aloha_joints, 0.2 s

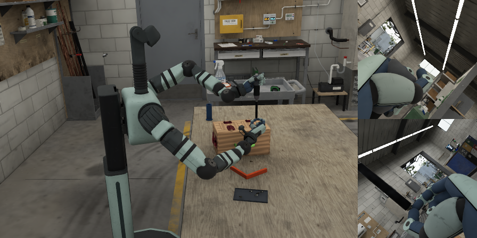R joints 42 34 120 87 -22 -11 -30, 618 -59 247, 19 92 35, 96 -25 12, 0, tips 15 34 90, 16 45 91, 6 38 53, -8 36 47. L joints 117 3 55 85 -14 70 24, 643 -103 467, 60 -74 29, -70 -67 -25, 0, tips 33 -54 86, 17 -30 65, 5 -27 62, -7 -25 56. Torso joints 690. Base. Camera -135 -1635 892, 20 92 -34, 97 -23 -5
[2.047, 0.057, 0.964, 1.484, -0.252, 1.222, 0.422, 0.00, 0.033, -0.054, 0.086, 0.017, -0.030, 0.065, 0.005, -0.027, 0.062, -0.007, -0.025, 0.056, 0.725, 0.596, 2.102, 1.515, -0.388, -0.199, -0.523, 0.00, 0.015, 0.034, 0.090, 0.016, 0.045, 0.091, 0.006, 0.038, 0.053, -0.008, 0.036, 0.047, 0.690, 0.000, 0.000, 0.000]

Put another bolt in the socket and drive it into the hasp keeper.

[2.044, 0.061, 0.977, 1.487, -0.243, 1.221, 0.419, 0.00, 0.028, -0.063, 0.080, 0.017, -0.037, 0.043, 0.005, -0.038, 0.045, -0.006, -0.037, 0.042, 0.746, 0.636, 2.090, 1.565, -0.338, -0.126, -0.510, 0.00, 0.016, 0.041, 0.087, 0.018, 0.038, 0.087, 0.006, 0.037, 0.053, -0.008, 0.036, 0.046, 0.691, 0.000, 0.000, 0.000]
